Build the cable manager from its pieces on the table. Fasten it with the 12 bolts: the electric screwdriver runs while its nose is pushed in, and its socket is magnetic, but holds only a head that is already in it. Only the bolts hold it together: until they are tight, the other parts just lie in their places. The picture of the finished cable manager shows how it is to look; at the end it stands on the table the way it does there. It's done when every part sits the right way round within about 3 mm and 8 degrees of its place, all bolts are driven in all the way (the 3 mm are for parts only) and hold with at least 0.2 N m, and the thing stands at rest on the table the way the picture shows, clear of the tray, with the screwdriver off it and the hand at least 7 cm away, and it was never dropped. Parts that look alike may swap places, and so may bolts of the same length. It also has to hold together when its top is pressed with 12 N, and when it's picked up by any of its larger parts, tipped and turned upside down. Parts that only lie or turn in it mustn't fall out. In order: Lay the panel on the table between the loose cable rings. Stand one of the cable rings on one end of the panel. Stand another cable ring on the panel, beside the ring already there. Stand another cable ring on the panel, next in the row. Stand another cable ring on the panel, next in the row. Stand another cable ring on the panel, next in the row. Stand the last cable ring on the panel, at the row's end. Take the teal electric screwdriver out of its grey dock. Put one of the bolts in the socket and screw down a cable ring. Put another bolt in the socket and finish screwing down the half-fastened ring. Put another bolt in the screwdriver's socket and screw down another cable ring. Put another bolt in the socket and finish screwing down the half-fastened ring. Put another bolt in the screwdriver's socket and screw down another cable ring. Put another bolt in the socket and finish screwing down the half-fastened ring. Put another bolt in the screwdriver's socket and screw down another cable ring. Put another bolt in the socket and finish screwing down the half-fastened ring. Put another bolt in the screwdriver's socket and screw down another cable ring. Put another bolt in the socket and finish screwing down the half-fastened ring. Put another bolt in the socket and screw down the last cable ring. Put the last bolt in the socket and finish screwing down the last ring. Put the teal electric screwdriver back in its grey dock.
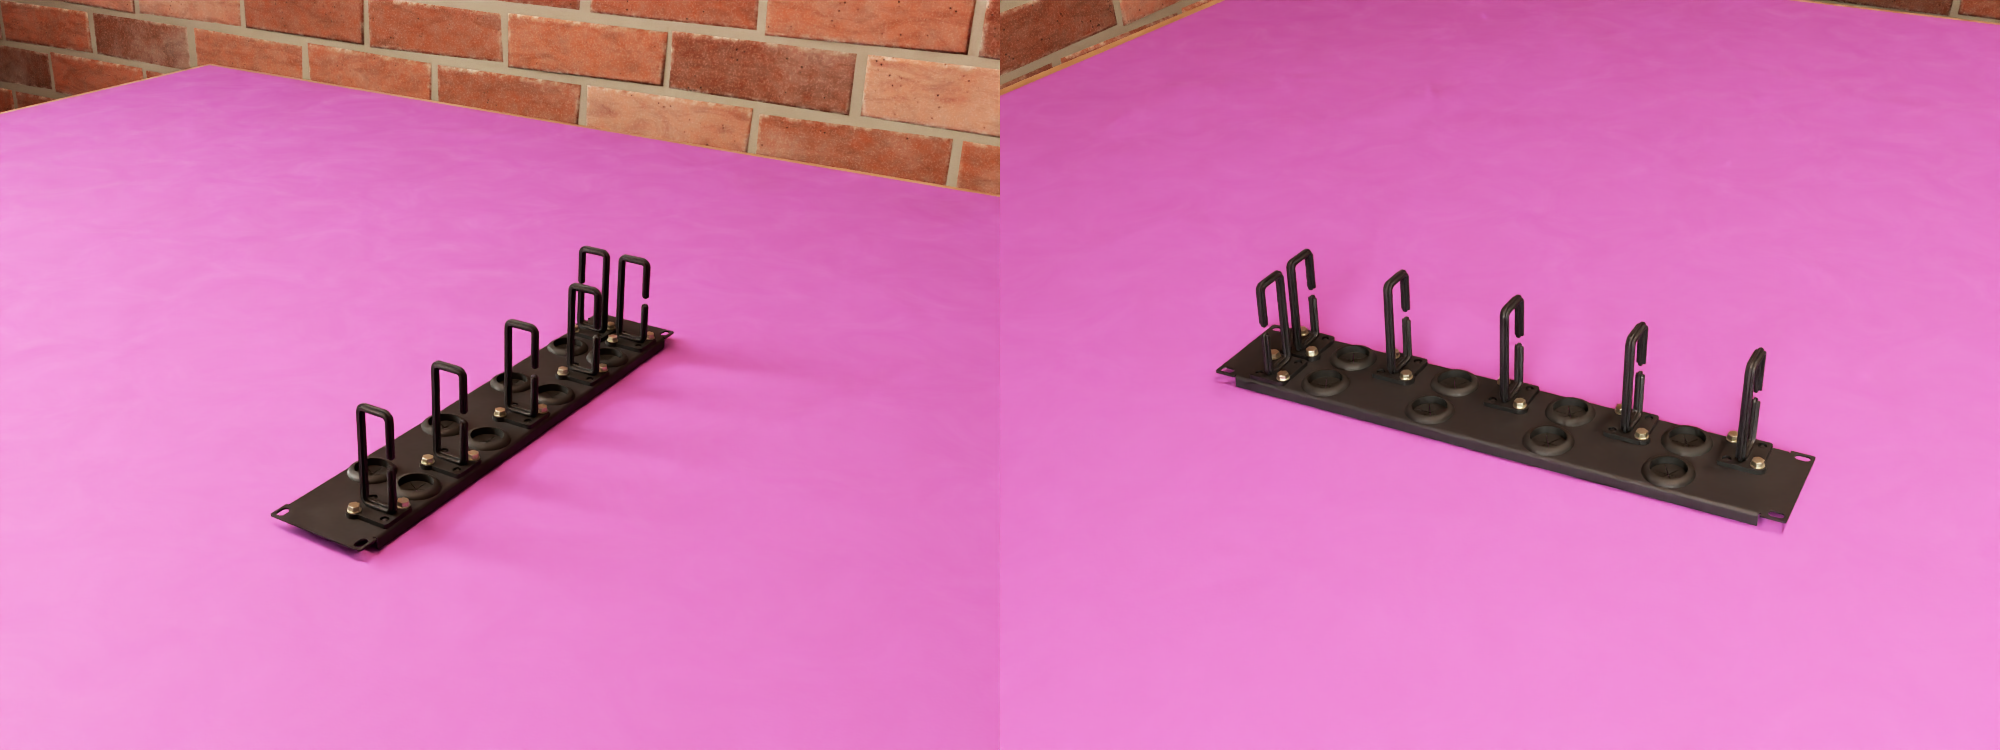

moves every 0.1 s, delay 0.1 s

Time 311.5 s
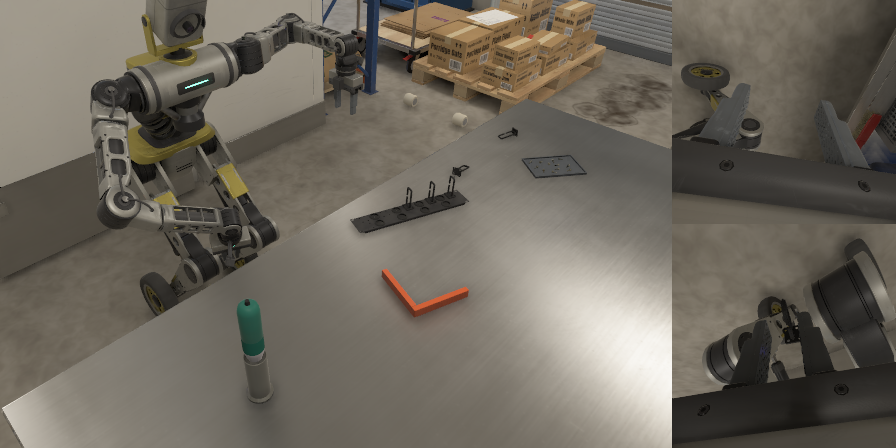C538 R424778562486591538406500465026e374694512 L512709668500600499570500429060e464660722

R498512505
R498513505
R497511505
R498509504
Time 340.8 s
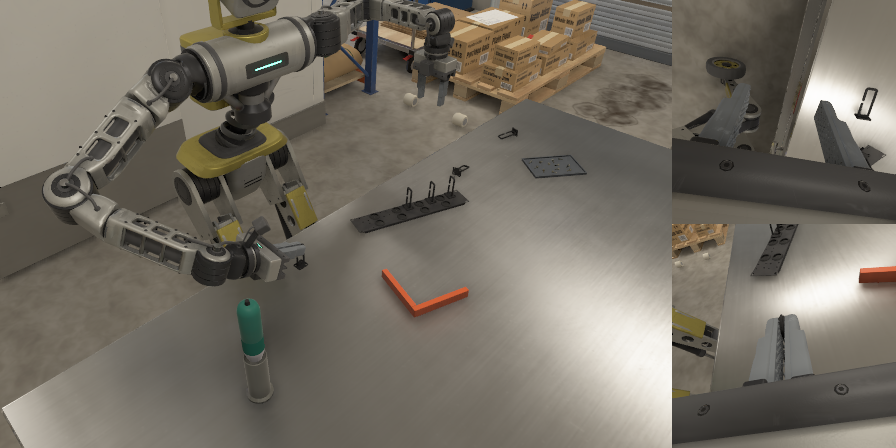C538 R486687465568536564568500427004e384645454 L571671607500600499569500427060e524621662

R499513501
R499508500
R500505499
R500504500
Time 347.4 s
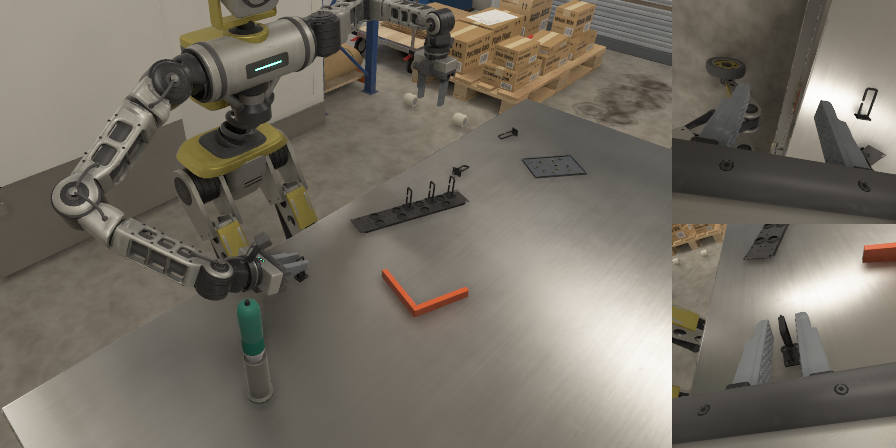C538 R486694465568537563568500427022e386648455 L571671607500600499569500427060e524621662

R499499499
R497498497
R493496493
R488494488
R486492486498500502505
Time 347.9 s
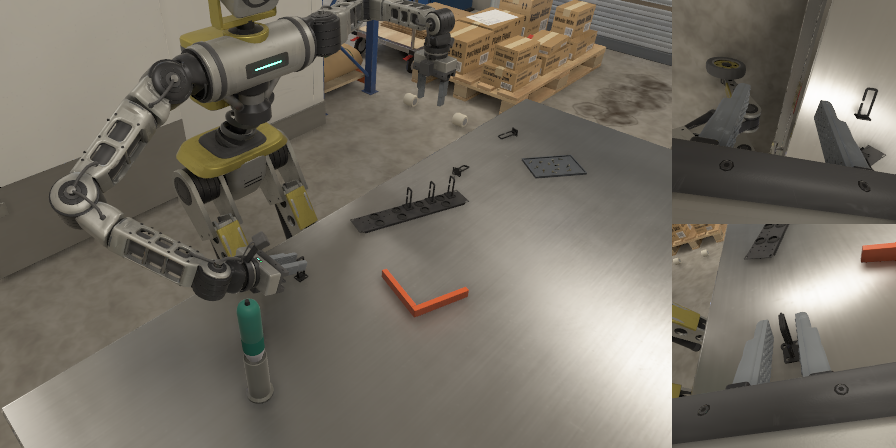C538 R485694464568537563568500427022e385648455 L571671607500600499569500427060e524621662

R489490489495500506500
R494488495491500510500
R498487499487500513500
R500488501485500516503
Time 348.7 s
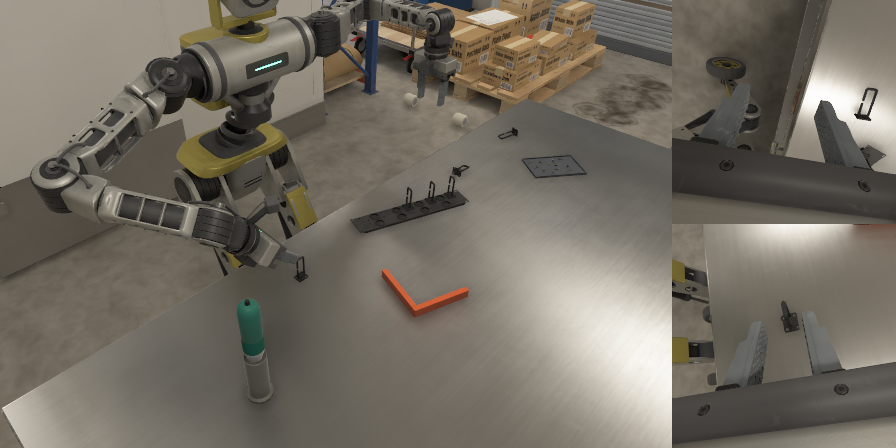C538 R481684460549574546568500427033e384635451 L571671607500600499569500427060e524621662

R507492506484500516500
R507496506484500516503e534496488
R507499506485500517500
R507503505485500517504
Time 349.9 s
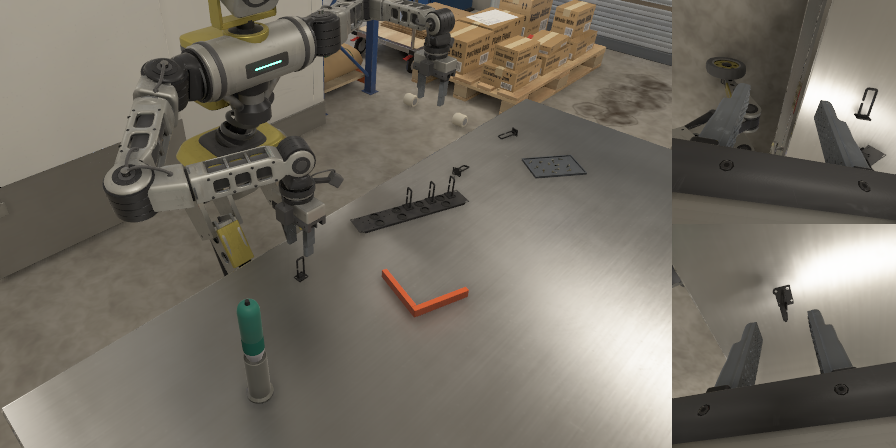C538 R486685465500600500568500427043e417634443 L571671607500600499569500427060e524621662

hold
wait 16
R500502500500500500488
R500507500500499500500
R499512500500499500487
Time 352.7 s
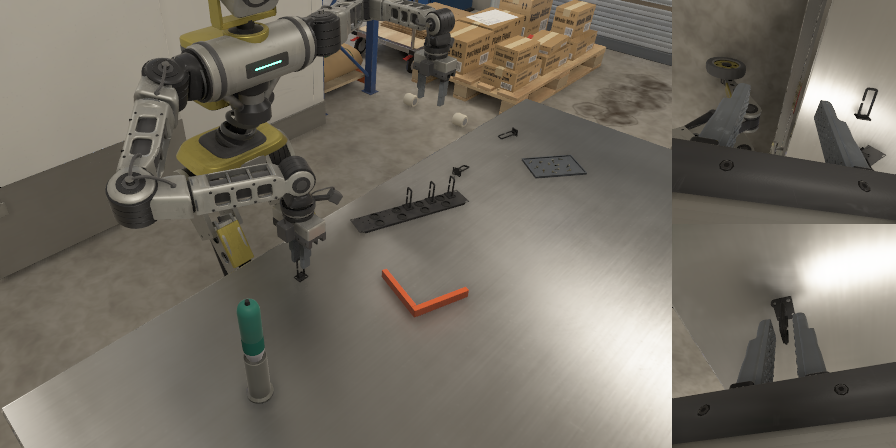C538 R486695465500600500569500428018e417638444 L571671607500600499569500427060e524621662

R499500500500500500482
hold
R500500500
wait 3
R500499500
R500495500
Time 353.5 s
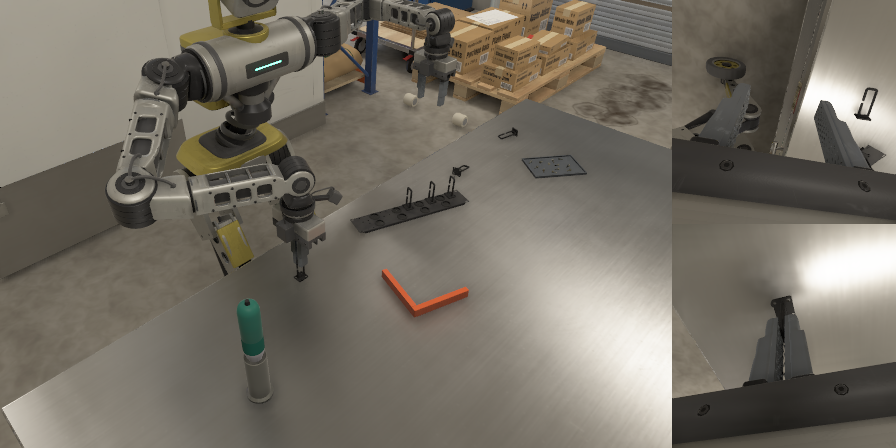C538 R486695465500600500569500428004e416638444 L571671607500600499569500427060e524621662

R500489500
R500483500
R500481500
R500483500
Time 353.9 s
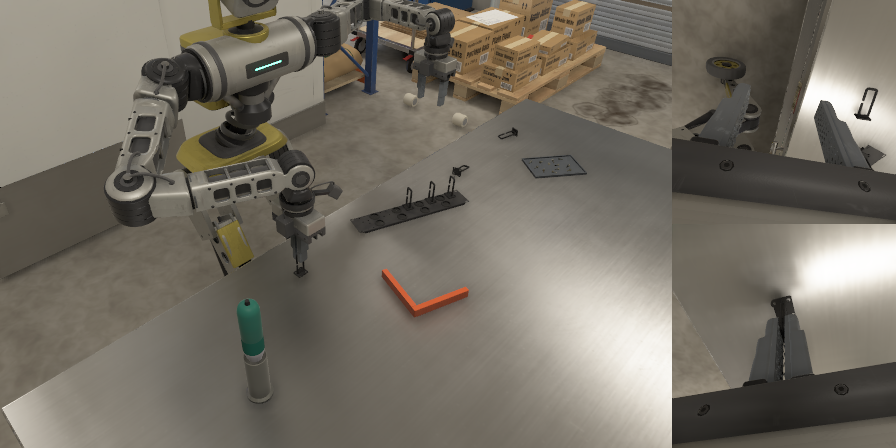C538 R486691465500600500569500428004e416637444 L571671607500600499569500427060e524621662

R500487499
R500493499
hold
R500500500
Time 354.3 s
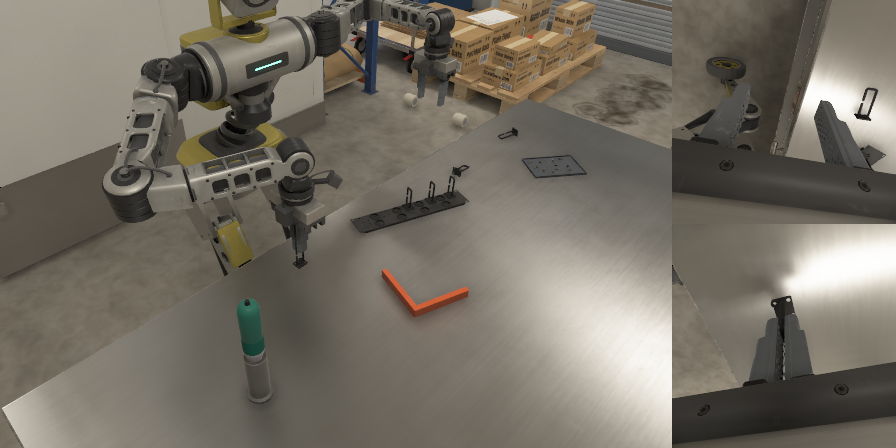C538 R486685465500600500569500428004e417634443 L571671607500600499569500427060e524621662

hold
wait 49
R502500503500502500500 L501502498500500500503
R507500509500509500500 L503506492
R515500518500518500500 L507510483500499500492
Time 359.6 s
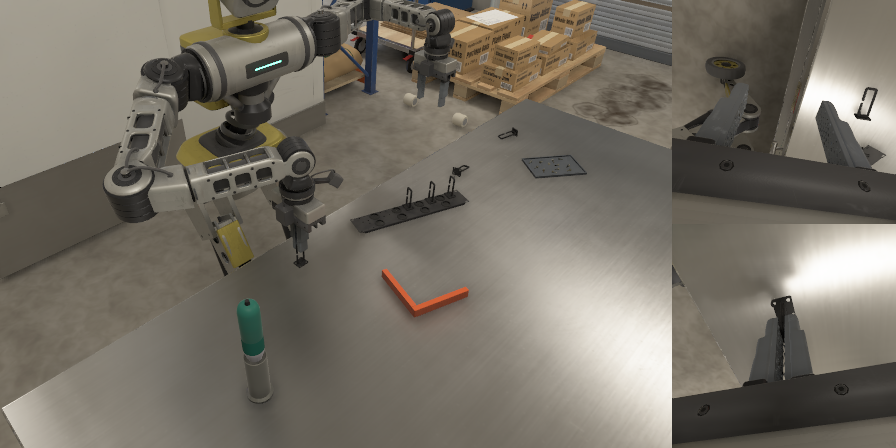C538 R486685466500600500567500426004e417634443 L571671606500600499569500427063e525621662

R524499528500527500500 L513516474500498500500
R531499536500534500500 L518520467500497500497
R536500539500538500500 L519522464500497500500
R538500539500539500500e550506517 L519523463500497500496
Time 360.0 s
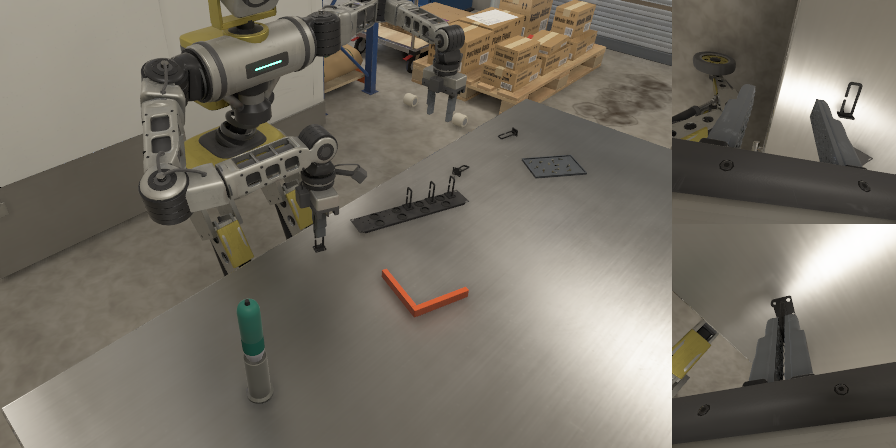C538 R498685479500600500529500404004e431638446 L577679594499600500571500430052e536619656

R537500539500539499500 L519522463500497499500
R535499538500539499500 L519522463500497499497
R535498538500539500500 L518521464500497500500
R535498537500539500500e541499529 L515519469500498500500
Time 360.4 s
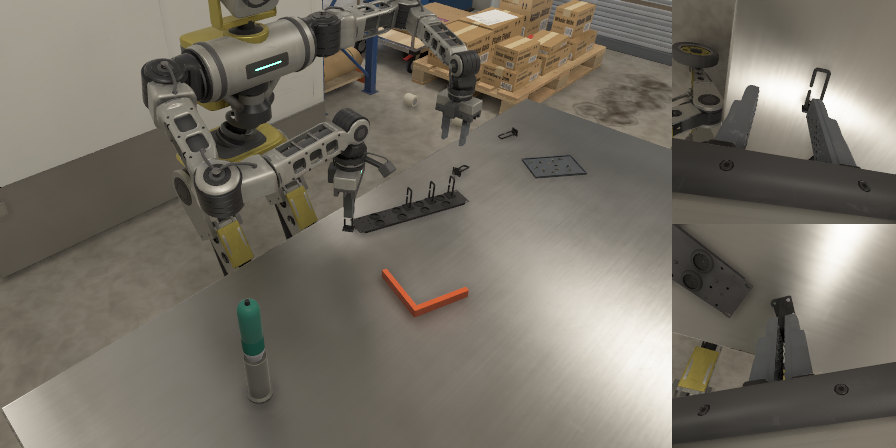C538 R514685495500600500471500404004e452640454 L586689578500600500574500433045e552620643

R534499537500539499500 L511514477
R533500537500538499500 L507508485499499499500
R531501537500537499500 L503504493
R526503532500532499500 L501501498500500500503
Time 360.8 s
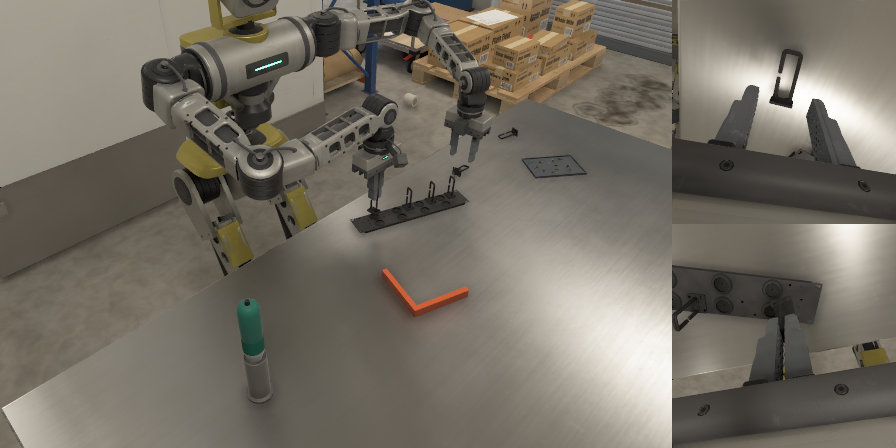C538 R527684510500600500428500431004e469641469 L590694569500600500575500434045e559621632

R517509521500521499500 L500500500500500500500
R509514510500511500500
R504513504501505500500 L500499501500500500496
R501509501
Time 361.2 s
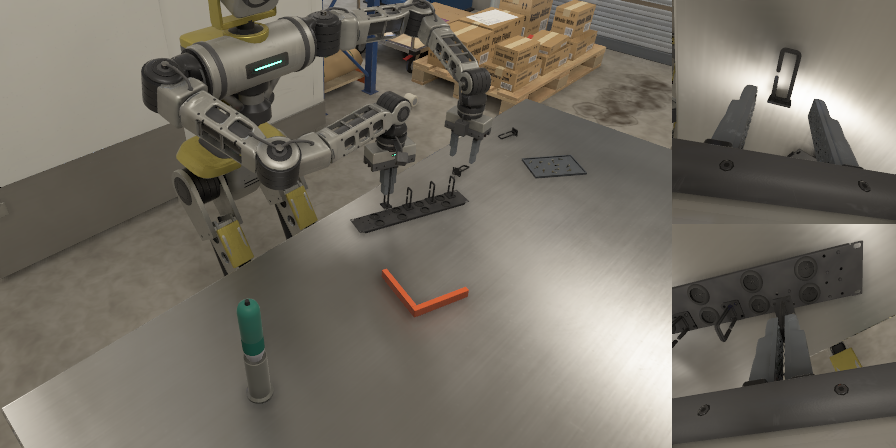C538 R535689520500600500408500460004e476642479 L590694569500600500576500435048e560621632

R500504500 L500500500
R500501500
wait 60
L500500500500500500503
R499501499 L499504500
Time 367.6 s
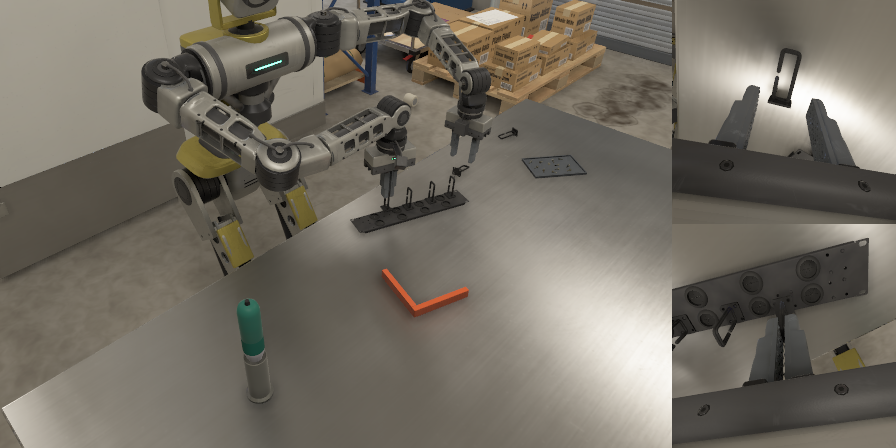C538 R535690520500600500408500460004e476643480 L590694569500600500576500435044e560621632

R499502498 L499510499500500500496
R498504498 L499515499
R498504498 L500518499
R498504499 L500517500
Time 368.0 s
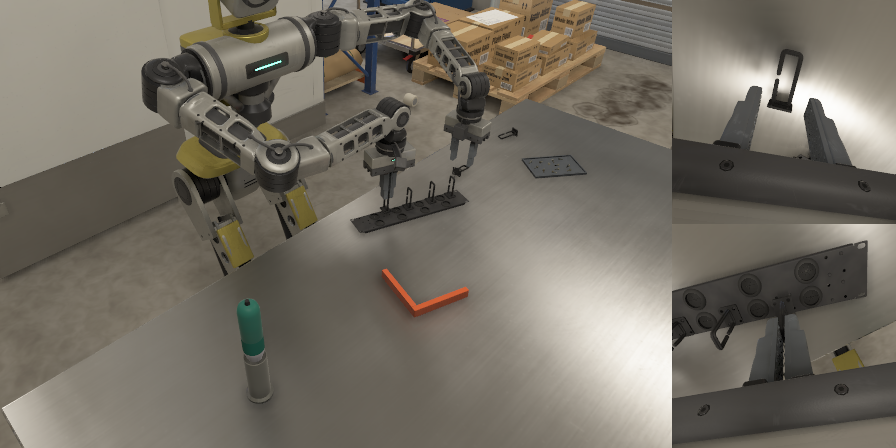C538 R535691519500600500408500460004e475644479 L590698568500600500576500435040e560622631

R499504500 L500513500
R500504500 L500509500
R501503500 L500506499
R501503500 L500503499
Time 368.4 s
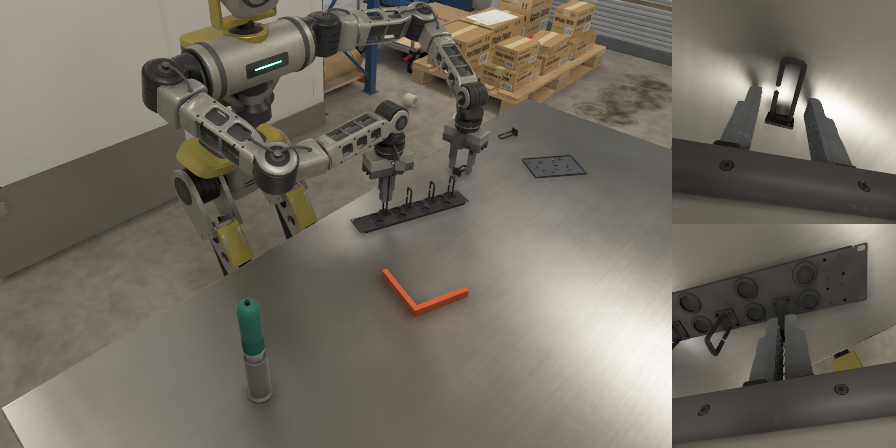C538 R534693519500600500408500460004e475645479 L590704568499600500576500435040e561623629

hold
L500500500500500500460
R500502500
hold
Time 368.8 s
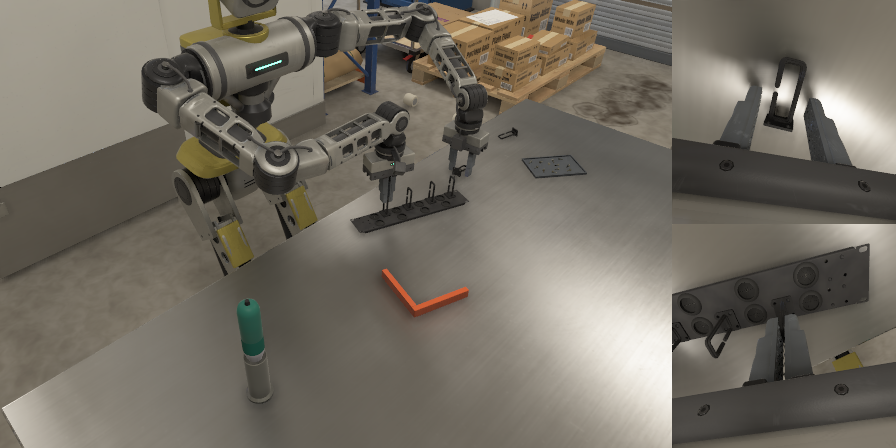C538 R535693519500600500408500460004e475645479 L590705568500600500576500435029e561623629

hold
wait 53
R500502500500500500514
R499502500500500500507 L500496500
R499501500500500500503 L499490499500501500500
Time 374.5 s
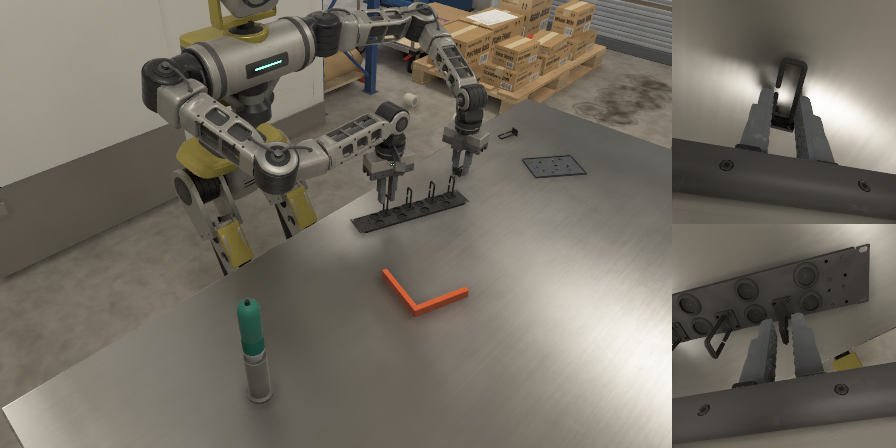C538 R535694519500600500408500460016e475645479 L590705568500600500576500435021e561623629

L494481494498508501500
L487475488496516503500
R500499500 L479472480494526504500
R500497499 L474472474491534505500e501493498
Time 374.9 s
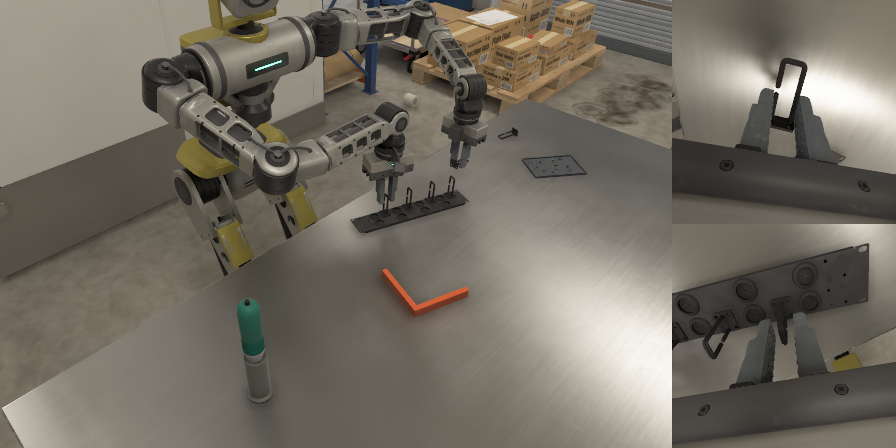C538 R534694519500600500408500460018e475645479 L586696564497600496563499422021e560622631

R500489499 L471474472489537505500
R499482498501500499500 L470478471488538504500
R495476492504498496504 L470482470487538503500
R489473484507497492500 L470485470486538502500
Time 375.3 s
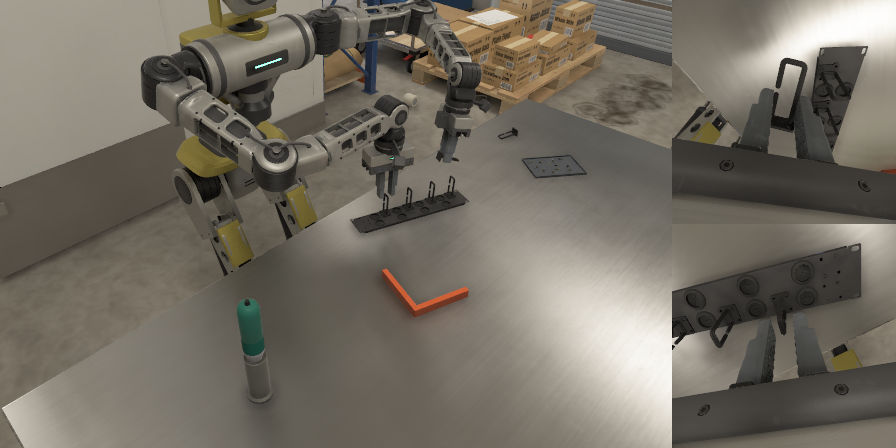C538 R534689519501600501408501460018e475642478 L575686554487598486519489403021e561620629

R482474478510496489500 L469487470484537501500
R477475474512494487500e456511460 L468488469483537500500e505498489
R476474472513493485500 L468487469482536498500
R475473472513494484504 L468485469481535497500
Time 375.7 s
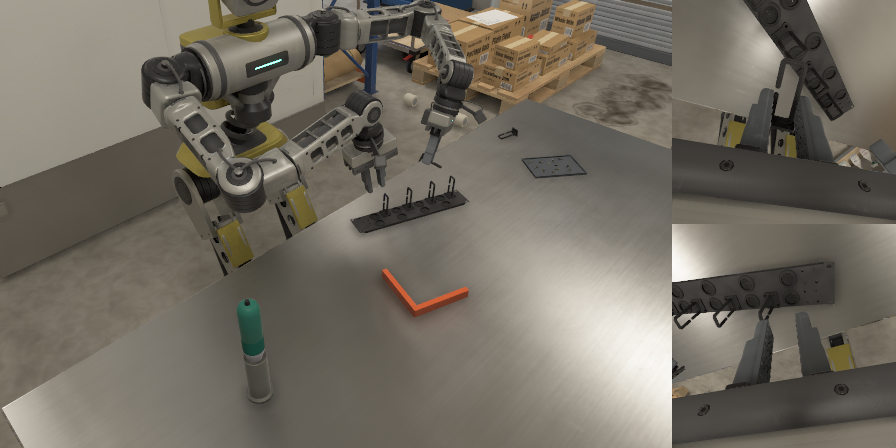C538 R527678510516598515413521456022e461644462 L561680540474593475465466413021e563620625

R476472473513494484500 L468486469479535496500
R477473473512494484503 L470488468478534495500
R478473473512495484500 L470488469478533494500
R478473473511495484500 L469486469477532493500
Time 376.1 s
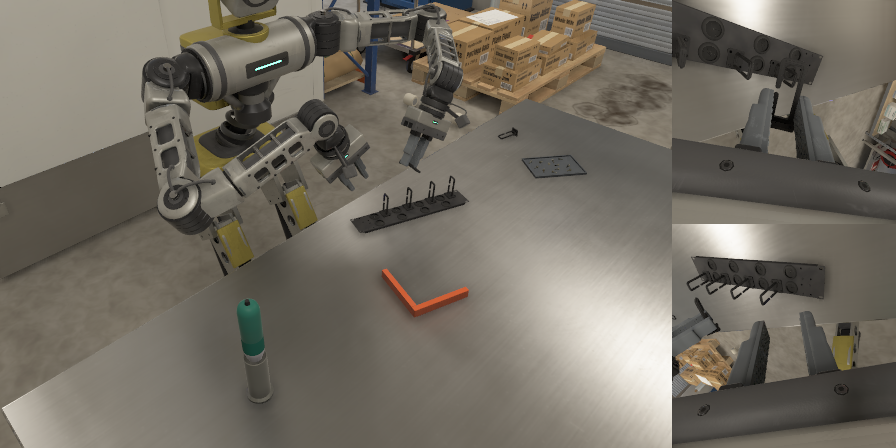C538 R515664496539584537428553455029e436648451 L545673525462585463423449463021e566621618

R483478479509496487500 L468486468475531492500e506503480
R489485487506497491500 L468488468474530492500
R495492494 L469490468474529491500
R498497498501500499500 L468491467473528490500
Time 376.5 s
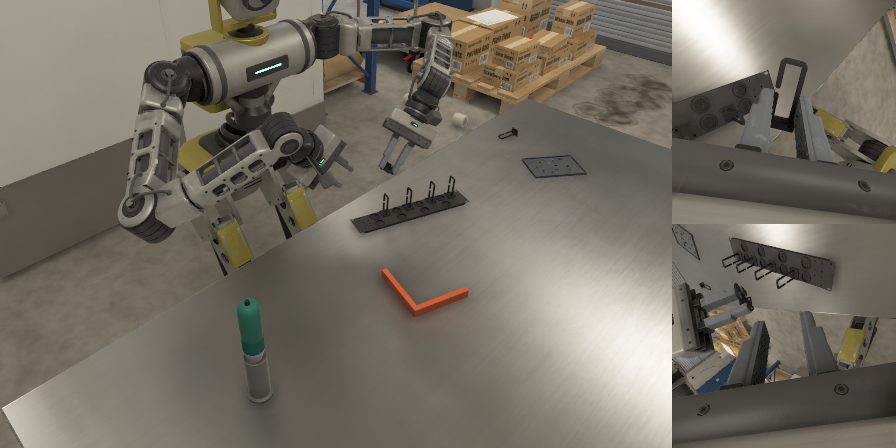C538 R509655488551571549441570459029e419650448 L531668511452574453413456521021e569623609

L468496467472527488500
L469500469472525488500
L476502476477519491500
L484503485484512494500
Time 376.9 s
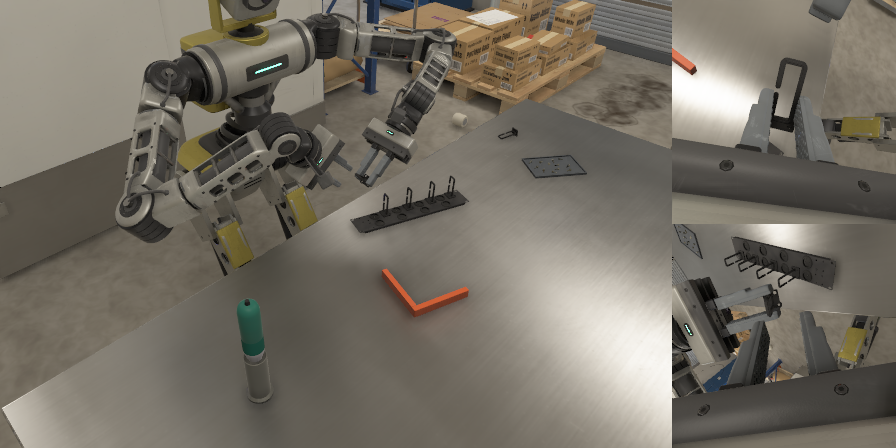C538 R508655488551571549441570459029e418650448 L518666497443562446425489566021e570629597

L492502493491506496500
hold
hold
hold
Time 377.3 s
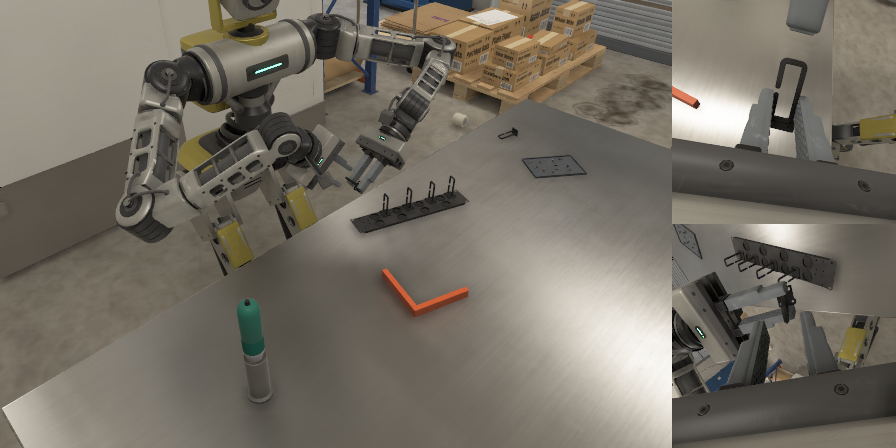C538 R508655488551571549441570459029e418650448 L515667494442559444431500572021e569633594

hold
L500500500
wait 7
R501501501500500500496
R503504503
R505507505500500501495
R507510506
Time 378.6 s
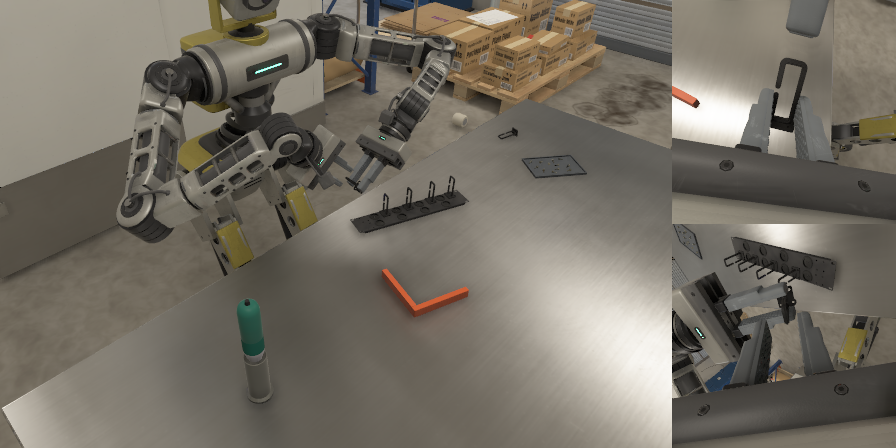C538 R509656489551571549441570459025e418651448 L515667494442559444430500572021e569633594

R508511507
R507510506499500500500
R505507504
R503505503
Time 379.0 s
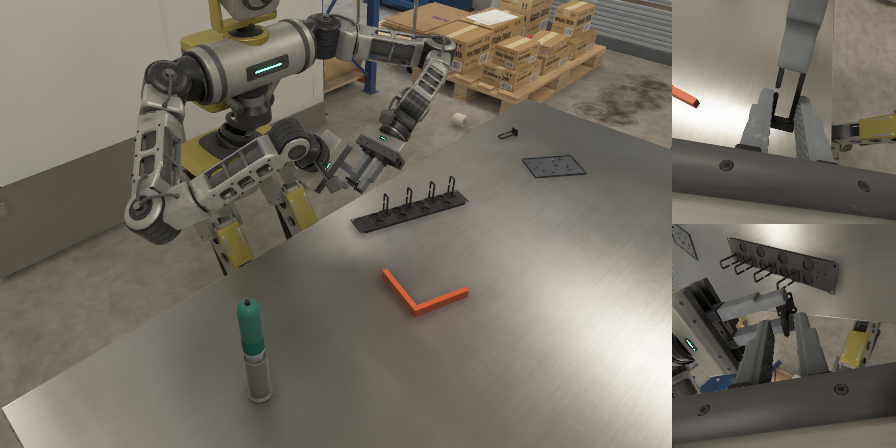C538 R512660491550572548441569459020e421653449 L515667494442559444430500572021e569633594

R502504501
hold
hold
R500500501500500500480
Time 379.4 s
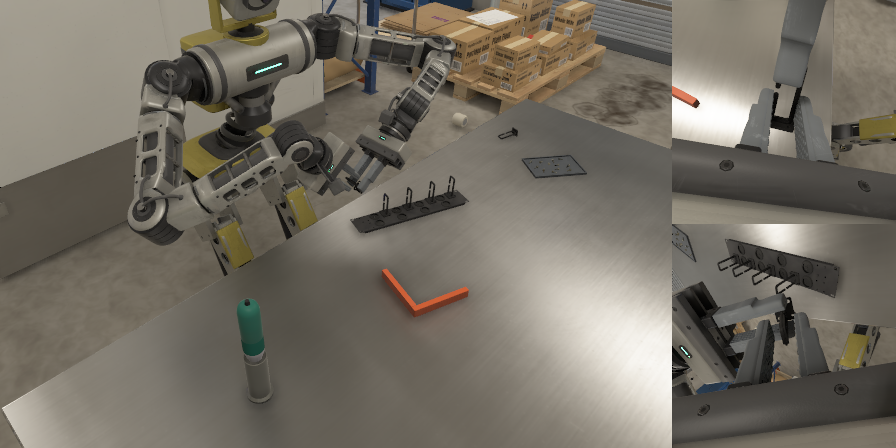C538 R513662492550572548441569459020e422653450 L515667494442559444430500572021e569633594

hold
hold
R500500500
hold
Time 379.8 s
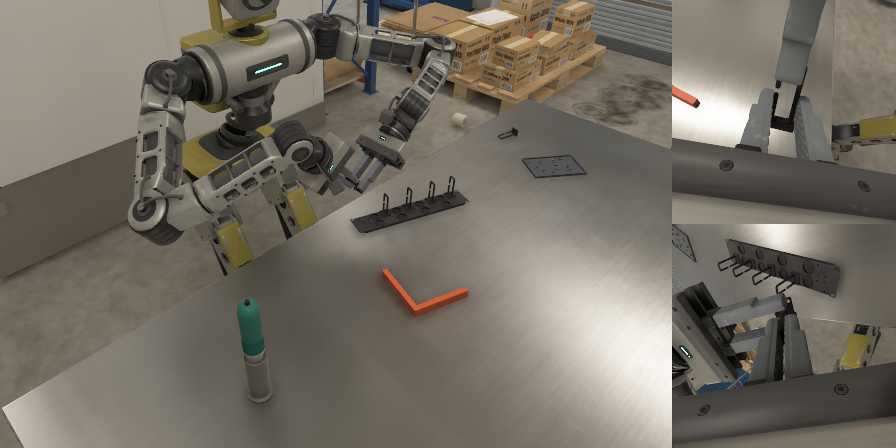C538 R513662492550572548441569459004e422653450 L515667494442559443430500572021e569633594

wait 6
L500500500500500500518
hold
hold
hold
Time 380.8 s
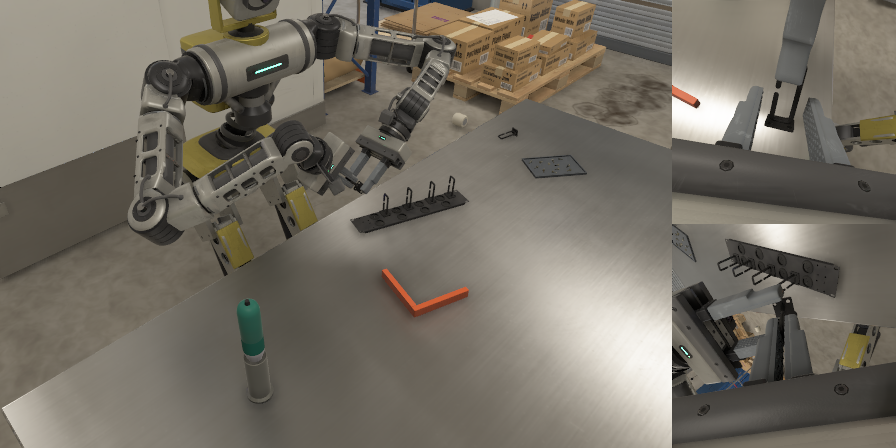C538 R513662492550572548441569459004e422653450 L515667494442558443430500572039e569633594

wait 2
L501499501
L506494506
L512488512
L515486515
L513487515
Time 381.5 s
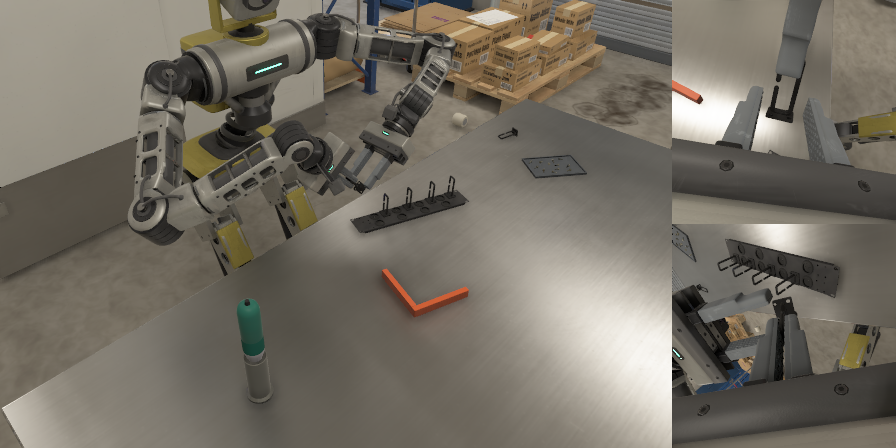C538 R513662492550572548441569459004e422653450 L517664497442558443430500572039e569631597

L508492509
hold
hold
hold
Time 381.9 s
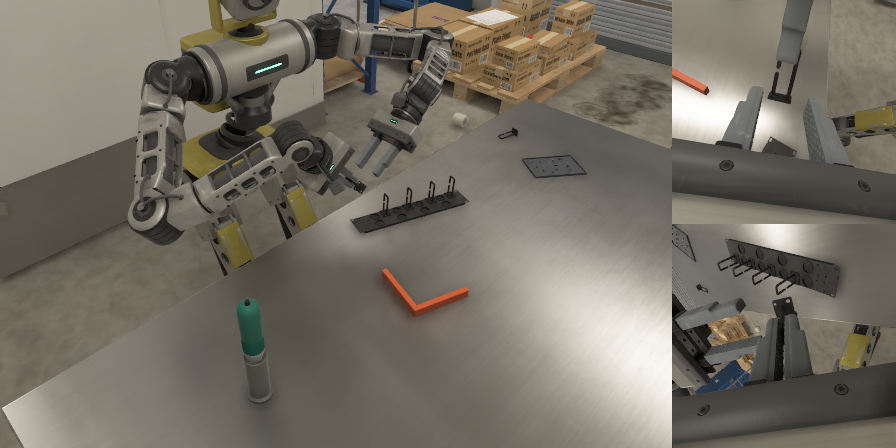C538 R513662492550572548441569459004e422653450 L521661501442559443430501572039e569630603

hold
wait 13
R500500500500499500500 L501500502501500501500
R499499500497496499500 L507502508504497502500
R498498500493492497500 L515505516509493502500
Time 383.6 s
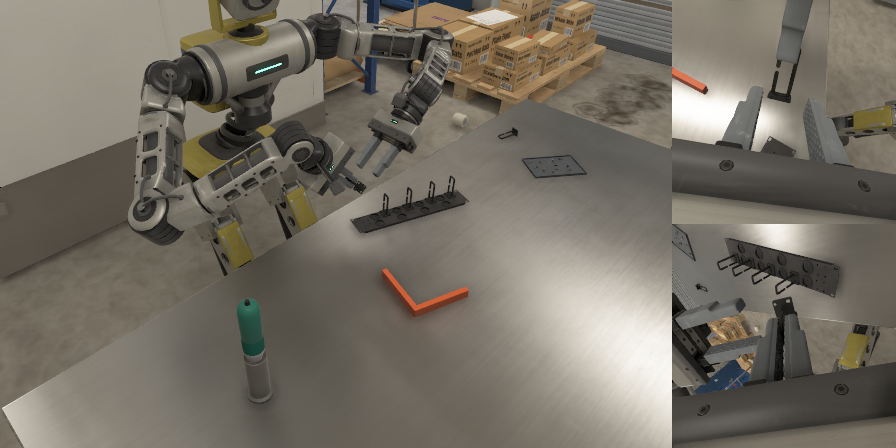C538 R513662492550572549441569458004e422653450 L522661502442559444430499571039e569630603

R499502504486484494500 L525508527514489503500
R501507508479476491500 L533512535518485505500
R503510510476470490500 L536514539520482506500
R504511510475468491500 L537513540521481505504
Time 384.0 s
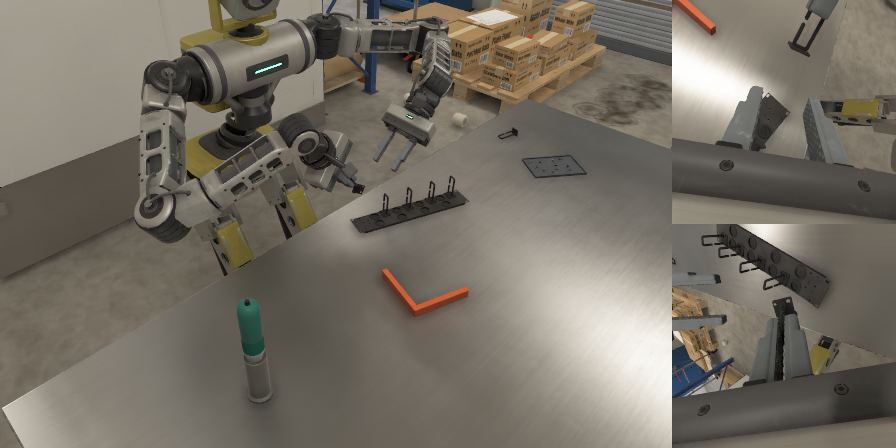C538 R513664494544578544465560428004e426652449 L533665514448568448418480554039e567627613

R505512511476466492500 L538512538520481504500
R506512513477465493500 L539511537519480504497
R505511512478465493500 L538512537518480503500
R504511511479464494500 L538513537518479503500
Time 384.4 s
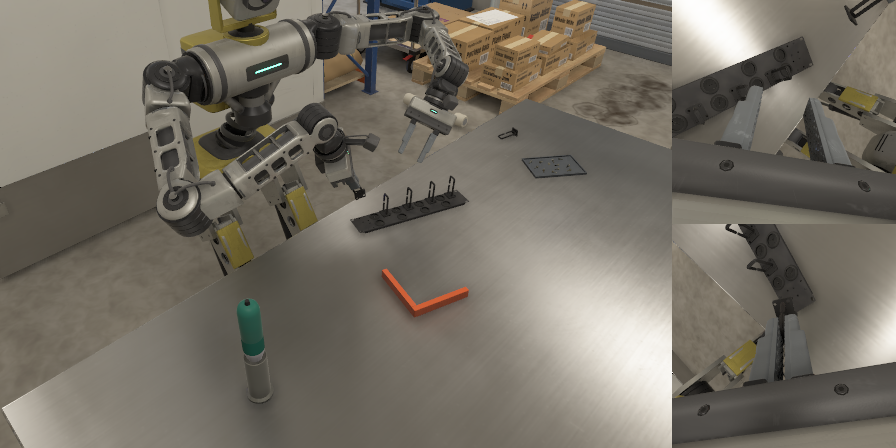C538 R515669499534588534516530406004e436648450 L550670531458579455409462519040e563624626

R503511510480463496500 L537511538517478502500
R504511510481462497500 L536510539516478501500
R505511510483461498500 L536511539515477501500
R505511510484461499500 L536512539515476501505
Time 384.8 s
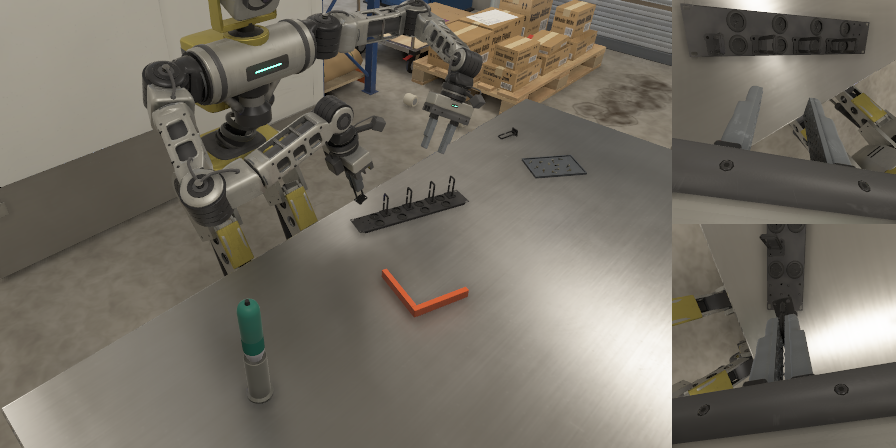C538 R517674504523595523567502426004e446644452 L566675548469588464411460479040e558622634

R505511510485460500500 L538511539514476500500
R505511511486460501500 L539509538514476499497
R504511511488460502500 L537510537513476498500
R504512511489460503500 L536512538512475498500
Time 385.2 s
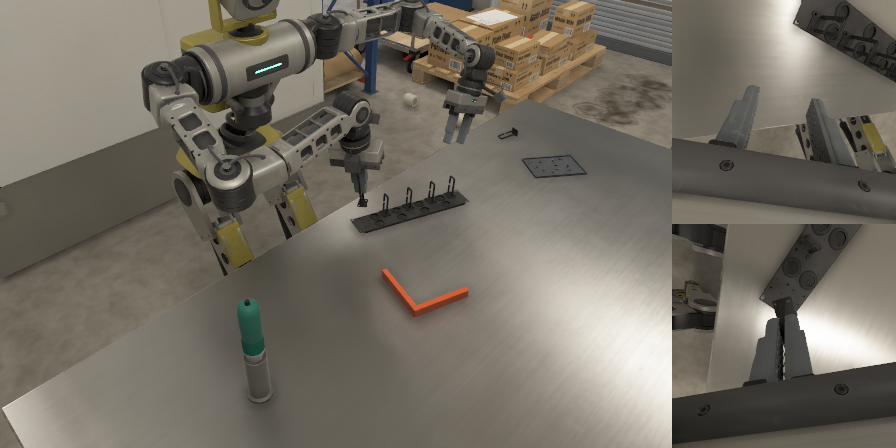C538 R519679509511599511597491478004e457639457 L583680565481595474427468440042e555621639

R503512510490461505500 L537512538511474497500
R503513509492465505500 L539511537510474496500
R503515506495476503500 L541510538509475496500
R502518503497487502500 L541509539508475495500
